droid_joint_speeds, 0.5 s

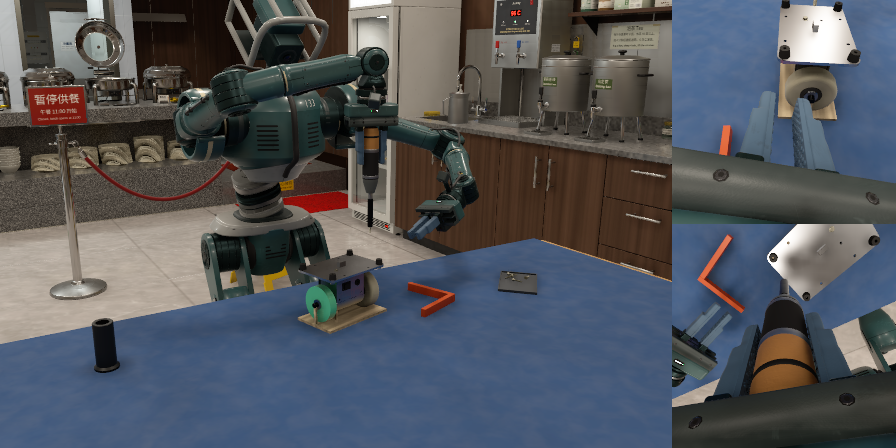R joints 107 4 -84 79 -74 100 92, 429 52 360, 0 0 -100, -26 -97 0, 37. L joints 33 71 -55 107 -40 41 -96, 425 188 166, 23 -90 -37, -97 -18 -17, 16. Torso joints 398. Base. Camera 1632 -723 590, -84 48 -26, 50 87 -1

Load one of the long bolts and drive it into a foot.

[-0.11, 0.56, -0.03, 0.54, -0.05, -0.05, -0.04, 0.72, 0.28, 0.12, -0.03, -0.33, -0.73, 0.59, -0.31, 0.85, 0.000, 0.000, 0.000, 0.000]
